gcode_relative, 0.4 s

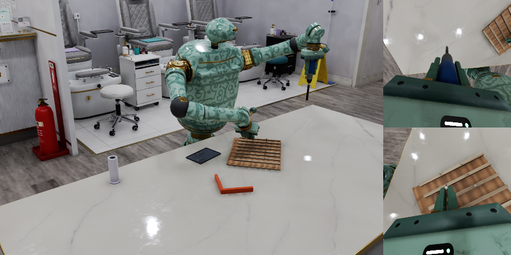R 425 -14 50, -24 62 -75, 91 41 5, 6. L 465 359 333, 0 0 -100, -33 -94 0, 34. Base. Camera 1645 -1312 816, -74 56 -38, 60 80 0

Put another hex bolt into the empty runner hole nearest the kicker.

T1 G91 G1 X-6.6 Y13.2 Z-8.8 A-0.2 B-0.4 C0.0 S0.1
T2 G91 G1 X0.0 Y0.0 Z0.0 A0.0 B0.0 C0.0 S0.0
